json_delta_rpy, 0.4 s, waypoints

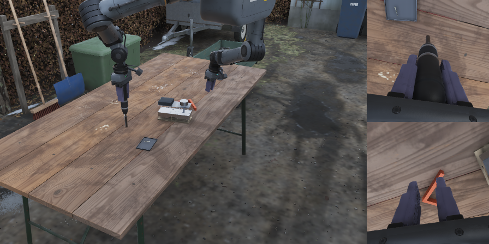R 362 -360 161, 20 0 -98, 0 100 0, 26. L 410 267 312, 0 0 -100, -26 97 0, 33. Base. Camera -719 1207 975, 56 -68 -48, -77 -64 0

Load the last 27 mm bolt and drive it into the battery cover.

{"right": {"position": {"x": -0.6, "y": 0.9, "z": -0.2}}, "left": {"position": {"x": -0.5, "y": 0.7, "z": 0.9}, "grip": 0.00}, "base": {"forward": -18.9, "left": 104.9, "turn_left": 14.0}}
